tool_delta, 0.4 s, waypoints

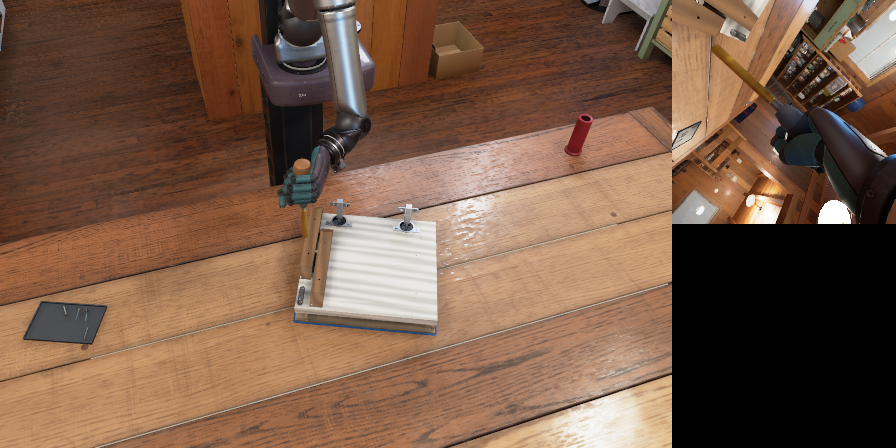R -118 827 839, -95 5 -30, 30 21 -93, 0, tips 35 63 103, 20 37 69, 6 35 70, -9 28 69, -21 27 69. Base. Camera 1087, 1 74 68, 100 -1 0

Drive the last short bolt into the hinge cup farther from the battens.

R534508517499501500500t499502499i501507487m498508486r498514481l498513479
